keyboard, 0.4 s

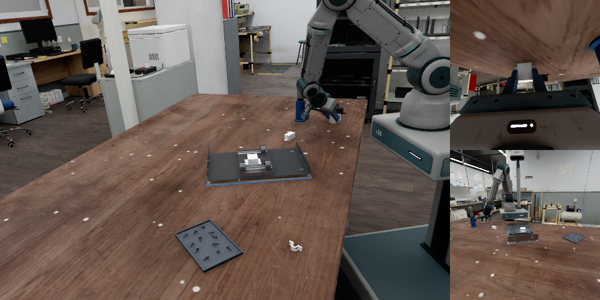R 409 468 1338, 56 71 43, -61 0 79, 30. Base. Camera 497, -3 40 92, 100 7 0

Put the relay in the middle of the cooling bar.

> r19 x6
